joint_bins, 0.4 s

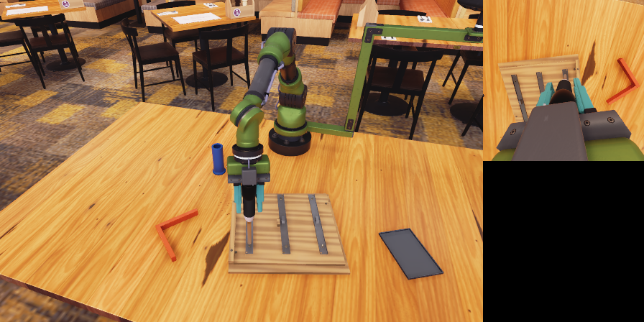R joints 5 34 4 74 -16 69 -43, 548 2 179, 23 9 -97, 36 -93 0, 39. Camera 1059 164 720, -75 -26 -60, -31 95 -2

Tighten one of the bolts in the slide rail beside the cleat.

129 128 128 132 130 123 129 79
